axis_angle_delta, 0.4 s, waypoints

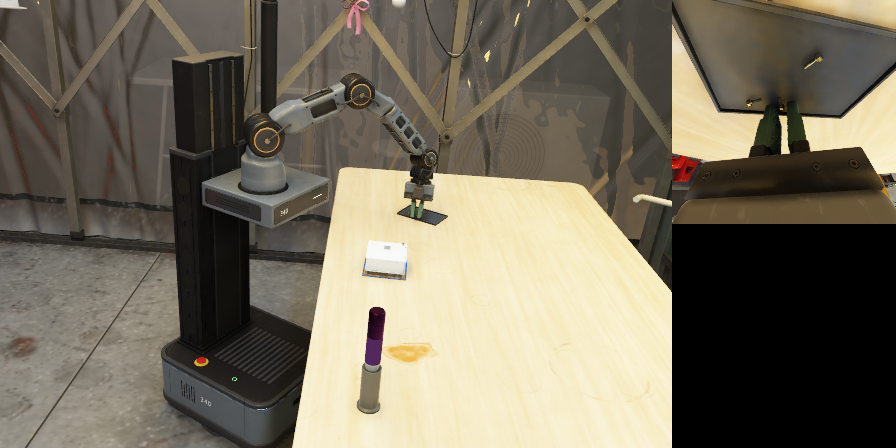R 423 365 780, 9 -25 -96, 94 34 0, 11. Base. Camera 1255 -1430 1613, -49 77 -41, 83 56 5

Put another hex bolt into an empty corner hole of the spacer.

position: 0.1 -0.2 -0.1; rotation: -0.95 0.13 0.29 0.1; gripper: 0.0
base: 0.0 0.0 0.0
